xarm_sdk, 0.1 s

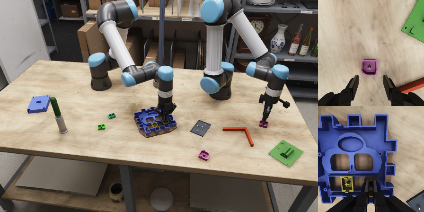R 429 86 69, 1 0 -100, -44 90 -1, 7. L 352 637 76, 0 -1 -100, 96 -28 0, 54. Camera 1449 198 917, -79 -11 -60, -14 99 0
right.set_servo_cartesian([428.8, 85.5, 68.7, -179.6, 0.4, -153.8])
right.set_gripper_position(72)
left.set_servo_cartesian([352.3, 637.1, 75.7, 179.8, 0.5, 73.9])
left.set_gripper_position(541)

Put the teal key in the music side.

right.set_servo_cartesian([429.4, 85.4, 62.7, -179.6, 0.4, -153.8])
right.set_gripper_position(4)
left.set_servo_cartesian([352.4, 637.0, 75.8, 179.8, 0.5, 74.0])
